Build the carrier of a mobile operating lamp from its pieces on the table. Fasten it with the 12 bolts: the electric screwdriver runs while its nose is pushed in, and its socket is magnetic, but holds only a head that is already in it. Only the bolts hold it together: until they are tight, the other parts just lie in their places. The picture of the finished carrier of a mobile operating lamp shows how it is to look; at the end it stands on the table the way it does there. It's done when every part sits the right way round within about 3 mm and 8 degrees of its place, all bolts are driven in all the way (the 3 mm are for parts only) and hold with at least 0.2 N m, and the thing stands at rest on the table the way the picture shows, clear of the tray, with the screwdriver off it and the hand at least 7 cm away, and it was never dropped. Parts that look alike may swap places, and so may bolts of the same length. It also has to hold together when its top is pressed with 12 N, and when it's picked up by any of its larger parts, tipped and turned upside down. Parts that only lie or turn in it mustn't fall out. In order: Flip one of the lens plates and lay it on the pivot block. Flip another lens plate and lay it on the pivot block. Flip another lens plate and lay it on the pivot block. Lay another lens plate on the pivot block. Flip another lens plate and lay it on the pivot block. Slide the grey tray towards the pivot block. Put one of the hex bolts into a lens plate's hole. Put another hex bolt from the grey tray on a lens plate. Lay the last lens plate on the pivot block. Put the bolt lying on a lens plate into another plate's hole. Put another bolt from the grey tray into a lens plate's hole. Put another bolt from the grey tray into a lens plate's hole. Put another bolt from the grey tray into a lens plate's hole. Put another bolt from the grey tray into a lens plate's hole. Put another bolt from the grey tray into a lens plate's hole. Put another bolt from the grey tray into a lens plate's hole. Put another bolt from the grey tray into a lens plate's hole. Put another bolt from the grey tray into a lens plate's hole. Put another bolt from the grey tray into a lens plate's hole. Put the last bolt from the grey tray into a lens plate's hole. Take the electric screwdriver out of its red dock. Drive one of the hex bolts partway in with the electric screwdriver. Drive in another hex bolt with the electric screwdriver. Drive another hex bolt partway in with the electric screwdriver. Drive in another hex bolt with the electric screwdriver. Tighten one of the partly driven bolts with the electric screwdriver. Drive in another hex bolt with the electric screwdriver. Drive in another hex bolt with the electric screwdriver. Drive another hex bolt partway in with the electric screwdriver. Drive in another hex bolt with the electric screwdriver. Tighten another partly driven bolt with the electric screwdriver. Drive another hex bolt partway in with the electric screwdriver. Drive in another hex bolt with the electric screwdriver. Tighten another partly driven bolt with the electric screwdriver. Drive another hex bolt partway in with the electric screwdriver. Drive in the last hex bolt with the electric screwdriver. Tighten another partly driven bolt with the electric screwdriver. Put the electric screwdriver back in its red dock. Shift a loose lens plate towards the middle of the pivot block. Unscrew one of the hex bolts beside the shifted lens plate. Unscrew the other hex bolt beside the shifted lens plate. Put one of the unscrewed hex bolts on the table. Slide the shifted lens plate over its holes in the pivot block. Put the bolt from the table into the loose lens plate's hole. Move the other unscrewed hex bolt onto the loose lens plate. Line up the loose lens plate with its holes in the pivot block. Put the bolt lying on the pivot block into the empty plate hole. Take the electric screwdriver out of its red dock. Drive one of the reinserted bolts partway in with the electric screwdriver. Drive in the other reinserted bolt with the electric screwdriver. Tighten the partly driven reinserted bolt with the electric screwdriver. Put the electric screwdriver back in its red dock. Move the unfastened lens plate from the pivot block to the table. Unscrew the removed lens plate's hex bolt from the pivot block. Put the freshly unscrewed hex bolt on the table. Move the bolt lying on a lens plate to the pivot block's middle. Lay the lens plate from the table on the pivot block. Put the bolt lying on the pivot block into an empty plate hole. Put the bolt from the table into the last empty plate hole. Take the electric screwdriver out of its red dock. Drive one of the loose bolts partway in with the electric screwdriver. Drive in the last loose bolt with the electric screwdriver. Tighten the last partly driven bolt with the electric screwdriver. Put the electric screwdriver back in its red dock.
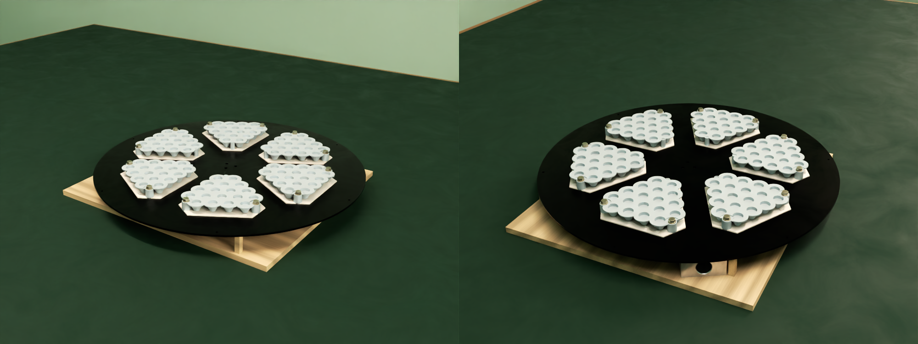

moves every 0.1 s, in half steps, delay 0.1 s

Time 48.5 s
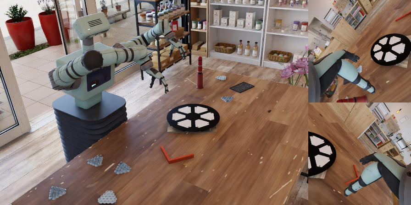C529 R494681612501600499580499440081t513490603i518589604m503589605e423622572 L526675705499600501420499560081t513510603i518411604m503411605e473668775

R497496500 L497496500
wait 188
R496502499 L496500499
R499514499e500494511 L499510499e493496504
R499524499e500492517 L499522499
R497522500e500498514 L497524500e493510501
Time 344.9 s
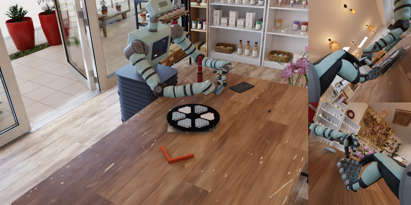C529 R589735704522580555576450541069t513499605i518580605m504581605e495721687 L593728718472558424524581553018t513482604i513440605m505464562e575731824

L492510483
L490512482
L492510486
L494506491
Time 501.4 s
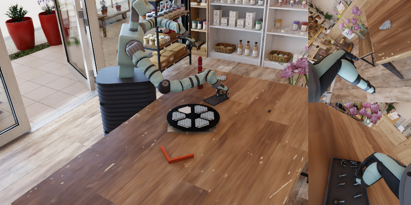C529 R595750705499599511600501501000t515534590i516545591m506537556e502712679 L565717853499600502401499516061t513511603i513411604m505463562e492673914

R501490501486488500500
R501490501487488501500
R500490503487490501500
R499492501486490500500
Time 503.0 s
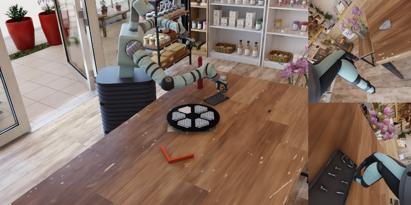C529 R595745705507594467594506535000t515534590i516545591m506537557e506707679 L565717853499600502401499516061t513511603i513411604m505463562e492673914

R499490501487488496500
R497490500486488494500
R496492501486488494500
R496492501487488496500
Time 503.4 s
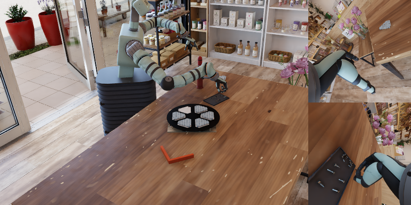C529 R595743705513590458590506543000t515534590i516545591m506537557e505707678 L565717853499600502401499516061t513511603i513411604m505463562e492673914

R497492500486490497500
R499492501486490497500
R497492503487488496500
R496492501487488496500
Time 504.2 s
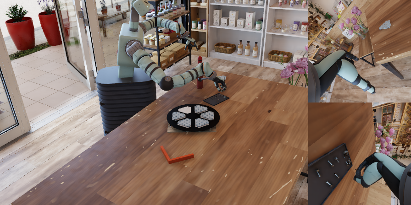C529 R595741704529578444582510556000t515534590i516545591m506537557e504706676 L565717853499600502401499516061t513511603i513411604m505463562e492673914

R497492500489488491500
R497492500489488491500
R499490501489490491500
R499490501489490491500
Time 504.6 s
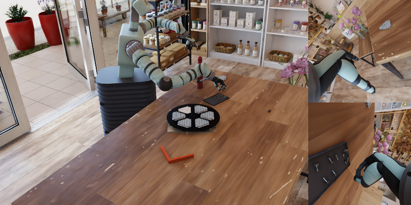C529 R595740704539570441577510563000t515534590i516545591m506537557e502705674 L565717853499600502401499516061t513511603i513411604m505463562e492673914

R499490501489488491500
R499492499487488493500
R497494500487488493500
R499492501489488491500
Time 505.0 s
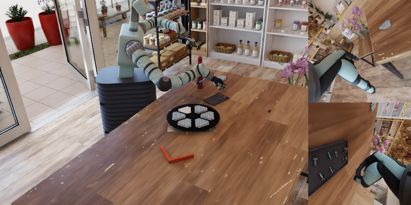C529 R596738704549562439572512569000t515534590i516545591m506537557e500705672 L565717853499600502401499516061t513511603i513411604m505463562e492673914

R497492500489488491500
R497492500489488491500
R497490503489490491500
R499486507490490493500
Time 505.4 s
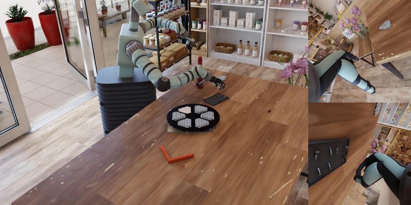C529 R596737704558553438566513574000t515534590i516545591m506537557e499704671 L565717853499600502401499516061t513511603i513411604m505463562e492673914

R500480511493492496500
R503478520
R505482528500496500500
R505490528
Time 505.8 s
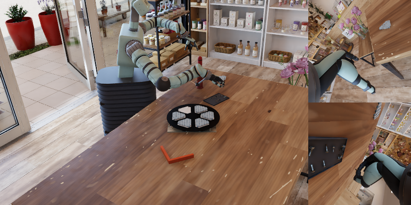C529 R597733708562549439563515576000t515534590i516545591m506537557e501704672 L565717853499600502401499516061t513511603i513411604m505463562e492673914

R504498524500498500500
R503498514
R499498504
hold
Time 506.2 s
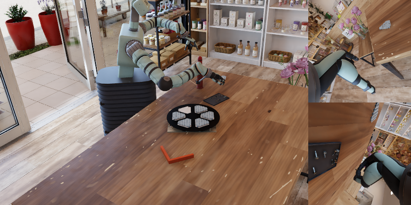C529 R598733712563549440562515577000t515534590i516545591m506537557e502705674 L565717854499600502401499516061t513511603i513411604m505463562e492673914

hold
hold
hold
B500500493
B500500478
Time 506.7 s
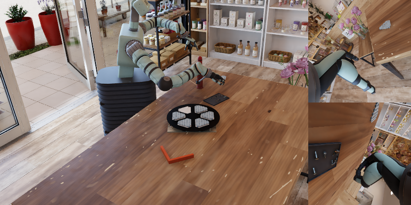C529 R597733712563549440562515577000t515534590i516545591m506537557e501705673 L565717853499600502401499517061t513511603i513411604m505463562e493673914

B501500462
B501499449
B501499440
B501499436
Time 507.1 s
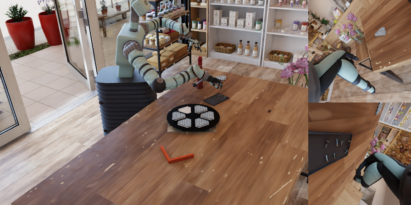C529 R587733692555549432571515568000t515534590i516545591m506537557e484705665 L573717836499600502404499529061t513511603i513411604m505463562e512673904

B501499438
B501499445
B501500456
B501500472
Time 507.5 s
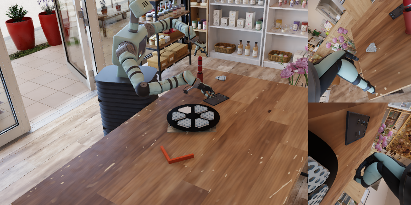C529 R568733666542549424582515555000t515534590i516545591m506537557e464705659 L580717811500600502411499546061t513511603i513411604m505463562e531673890

hold
hold
hold
hold
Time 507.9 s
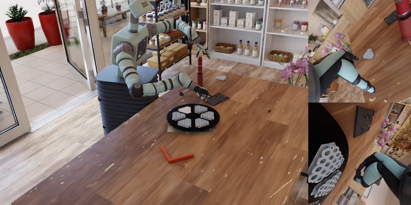C529 R564733662539549422584515552000t515534590i516545591m506537557e461705658 L581717806500600502413499549061t513511603i513411604m505463562e533673888

hold
hold
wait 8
R497498500
R497504500
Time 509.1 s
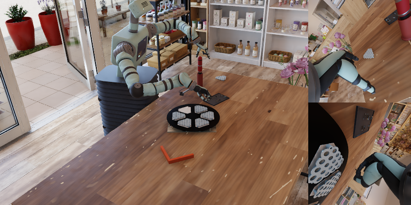C529 R564733662539549422584515552000t515534590i516545591m506537557e461705658 L581717806500600502413499549061t513511603i513411604m505463562e533673888

R496510499
R493520496t499502499
R492528494
R493528496
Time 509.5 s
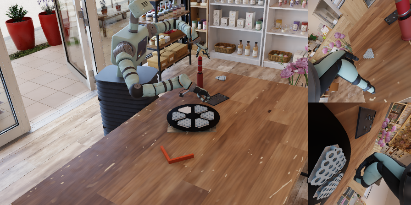C529 R563737661539549422584515552000t515534590i516545591m506537557e460707659 L581717806500600502413499549061t513511603i513411604m505463562e533673888

R496522499t500502499
R500514500
R499508501
hold
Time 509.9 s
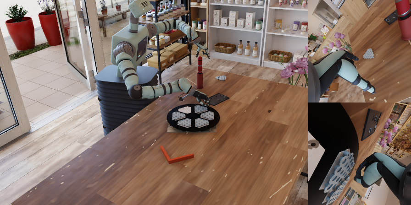C529 R563742661539549422584515552000t514534590i516545591m506537557e460709660 L581717806500600502413499549061t513511603i513411604m505463562e533673888

R499498501
hold
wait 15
Rt501502499
hold
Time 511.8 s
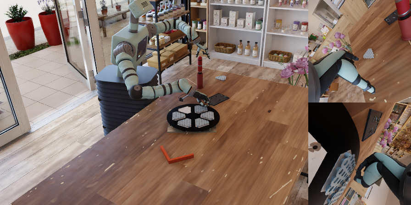C529 R563743661539549422584515552000t514534590i516545591m506537557e460709660 L581717806500600502413499549061t513511603i513411604m505463562e533673888

R496498501499498501500
R494502500496496504500
R494502500497496506500
R494500500497496506500
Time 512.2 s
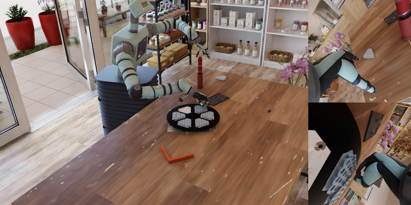C529 R563743661540549422583518553000t515534590i516545591m506537557e459708659 L581717806500600502413499549061t513511603i513411604m505463562e533673888

hold
R497498500499498501500
hold
hold
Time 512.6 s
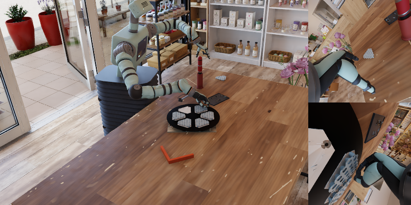C529 R562744661540549422581520555000t515534590i516545591m506537557e459707659 L581717806500600502413499549061t513511603i513411604m505463562e533673888

Ri500499500
hold
hold
Ri500498499
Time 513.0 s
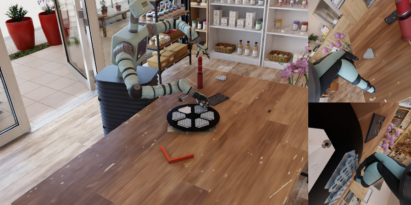C529 R562744661540549422581520555000t515534590i516545591m506537557e459707659 L581717806500600502413499549061t513511603i513411604m505463562e533673888

hold
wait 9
R497498500
hold
R500500500
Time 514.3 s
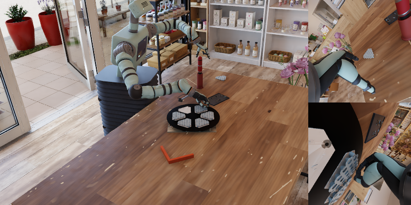C529 R562744661540549422581520555000t515534590i516545591m506537557e459708659 L581717806500600502413499549061t513511603i513411604m505463562e533673888

hold
R501498501
hold
R501498499
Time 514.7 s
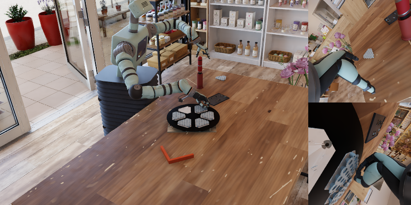C529 R563744661540549422581520555000t515534590i516545591m506537557e460708659 L581717806500600502413499549061t513511603i513411604m505463562e533673888

hold
R500498500499500496500
R497500500497500491500
R494500500494500489500t500502499
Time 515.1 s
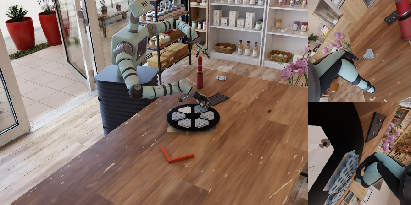C529 R563744661541547422582519554000t515534590i516545591m506537557e459709660 L581717806500600502413499549061t513511603i513411604m505463562e533673888

R494500500494500489500
R496498501497500491500
R496498501499500496500
hold
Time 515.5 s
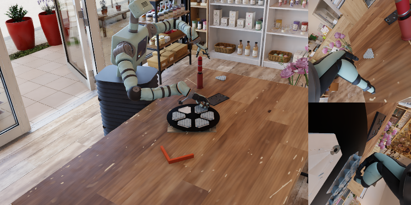C529 R563745661544542421583515554000t515534591i516545591m506537557e457712661 L581717806500600502413499549061t513511603i513411604m505463562e533673888

R499496501499500499500
hold
hold
hold
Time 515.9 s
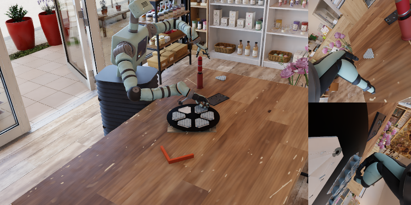C529 R563745661544541421583514554000t515534590i516545591m506537557e457712661 L581717806500600502413499549061t513511603i513411604m505463562e533673888

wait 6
R499496499
R499494499
R497490500503500503500
R499488501506500509500
R499488501504500513500
R497492500504500513500
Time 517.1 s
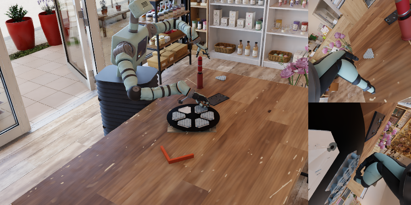C529 R563743661542545421582517554000t515534590i516545591m506537557e459709659 L581717806500600502413499549061t513511603i513411604m505463562e533673888

R497494500503500509500
R497496500501500504500
R499496501
hold
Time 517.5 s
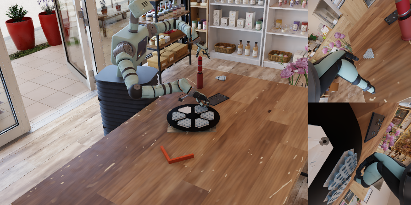C529 R562743661540549422581521555000t515534590i516545591m506537557e460707659 L581717806500600502413499549061t513511603i513411604m505463562e533673888

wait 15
Ri500499499
Rt500501499
R499496501m500500501
R500496500i500499500
R500494500
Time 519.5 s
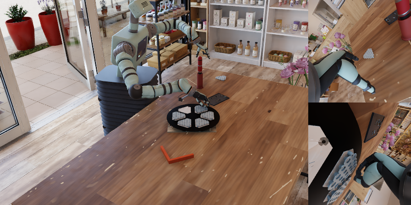C529 R562743661540549422581520555000t515534590i516545591m506537558e460707659 L581717806500600502413499549061t513511603i513411604m505463562e533673888

R500494500t500501500m500500501
R500496500
hold
hold
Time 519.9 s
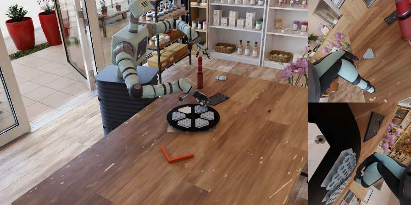C529 R563742661540549422581520555000t515534590i516545592m506537559e460707659 L581717806500600502413499549061t513511603i513411604m505463562e533673888

Rm500500501
hold
hold
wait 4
R499496501500502497500i500498499
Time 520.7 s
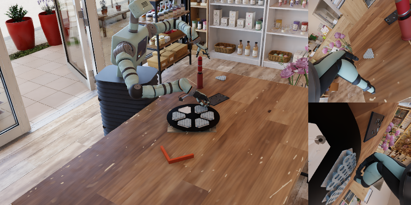C529 R563742661540549422581520555000t515534590i516545592m506537560e460707659 L581717806500600502413499549061t513511603i513411604m505463562e533673888

R500496500501502496500t500502499m500500499
R500496500503502494500
R500496500501504493500
R500498500501504493500
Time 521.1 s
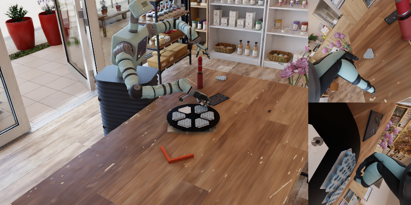C529 R563742661540548422583516553000t515534590i516545592m506537559e460709660 L581717806500600502413499549061t513511603i513411604m505463562e533673888

R497498500503504492500
R497498500501504493500
hold
hold
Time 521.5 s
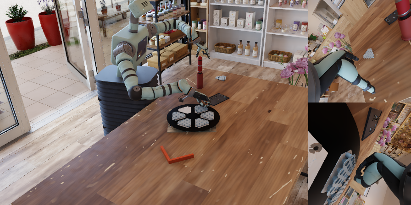C529 R563743661540548422585512551000t515534590i516545592m506537559e459711661 L581717806500600502413499549061t513511603i513411604m505463562e533673888

R497496500501500499500
hold
hold
R499498501
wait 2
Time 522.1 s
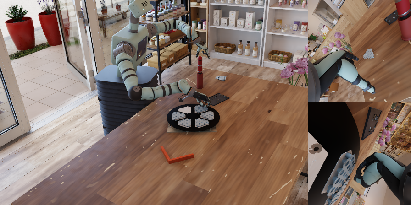C529 R563743661540548422585511551000t515534590i516545592m506537559e459711661 L581717806500600502413499549061t513511603i513411604m505463562e533673888

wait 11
R497496500503502500500
R497498500506502500500
R497498500511502500500
R497500500518504502500
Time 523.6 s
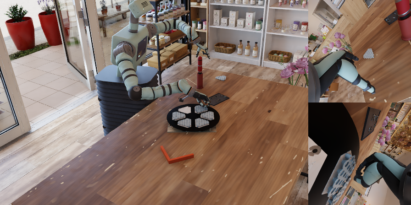C529 R563743661539552424586509550000t515534590i516545592m506537559e458710660 L581717806500600502413499549061t513511603i513411604m505463562e533673888

R496500499521506502500
R496500499524506502500
R496500499521504502500
R496498499514502500500
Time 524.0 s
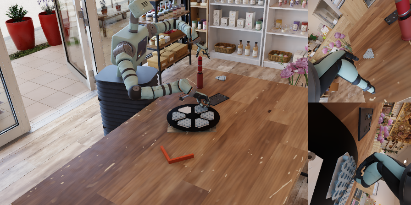C529 R563744661535564432588502548000t515534590i516545592m506537559e458709660 L581717806500600502413499549061t513511603i513411604m505463562e533673888

hold
R499496501503500500500
hold
hold
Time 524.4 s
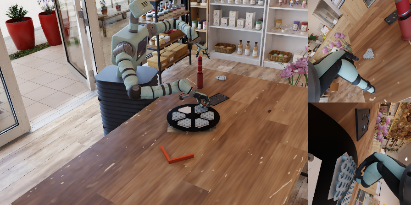C529 R562744661535567434588501548000t515534590i516545592m506537559e458709659 L581717806500600502413499549061t513511603i513411604m505463562e533673888

Rt500501500
hold
hold
hold
